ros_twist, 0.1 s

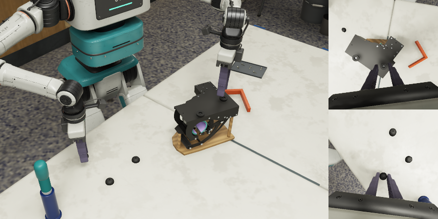R 403 -348 43, 0 5 -100, 87 -50 -2, 28. L 568 114 195, 0 -5 -100, -50 87 -4, 37. Base. Camera 1258 -737 971, -59 51 -63, 64 77 2

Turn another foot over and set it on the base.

right_twist: {linear: {x: -0.009, y: 0.136, z: 0.102}, angular: {x: 0.65, y: -0.01, z: -0.01}}
right_gripper: {position: 0.025}
left_twist: {linear: {x: -0.078, y: -0.033, z: 0.033}, angular: {x: -0.62, y: -0.02, z: 0.00}}
left_gripper: {position: 0.044}
cmd_vel: {linear: {x: 0.000, y: 0.000}, angular: {z: 0.00}}
